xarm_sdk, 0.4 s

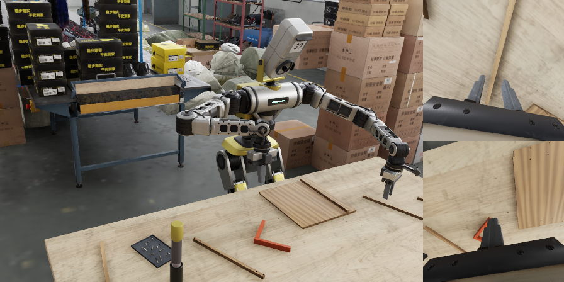R 382 -261 152, 15 0 -99, 0 100 0, 0. L 570 273 56, 0 0 -100, 34 -94 0, 36. Base. Camera 1479 -1127 897, -80 46 -39, 48 88 5
right.set_servo_cartesian([382.0, -261.4, 151.8, -179.8, 8.4, -179.9])
right.set_gripper_position(0)
left.set_servo_cartesian([570.1, 272.8, 56.3, -179.9, 0.1, 20.1])
left.set_gripper_position(275)
base.move(0.0, 0.0, 0.0)

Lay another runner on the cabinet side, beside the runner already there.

left.set_servo_cartesian([570.5, 271.5, 27.8, -179.9, 0.1, 20.1])
left.set_gripper_position(197)
